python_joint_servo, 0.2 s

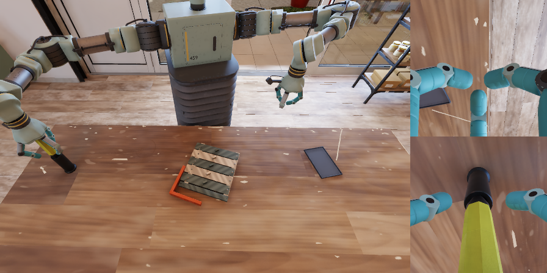R joints 106 88 -107 77 -124 108 15, 349 -665 142, 0 0 -100, -49 87 0, 64, tips 0 -40 142, 35 20 142, -34 20 142. L joints 113 63 -112 130 -113 99 -133, 367 291 176, 0 0 -100, -98 -22 0, 15, tips 0 15 133, 14 -8 133, -14 -8 133. Torso joints 317. Base. Camera 908 -188 748, -61 14 -78, 24 97 -1
right.servo_j([1.858, 1.545, -1.871, 1.352, -2.164, 1.889, 0.256])
right.gripper.move(0.064)
right.move_thumb(0.000, -0.040, 0.142)
right.move_index(0.035, 0.020, 0.142)
right.move_middle(-0.034, 0.020, 0.142)
left.servo_j([1.978, 1.103, -1.958, 2.278, -1.978, 1.724, -2.317])
left.gripper.move(0.015)
left.move_thumb(0.000, 0.015, 0.133)
left.move_index(0.014, -0.008, 0.133)
left.move_middle(-0.014, -0.008, 0.133)
torso.move(0.317)
base.move(0.000, 0.000, 0.000)

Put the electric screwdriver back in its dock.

right.servo_j([1.893, 1.545, -1.836, 1.353, -2.227, 1.986, 0.207])
right.move_index(0.035, 0.019, 0.142)
right.move_middle(-0.034, 0.020, 0.141)
left.move_index(0.014, -0.008, 0.132)
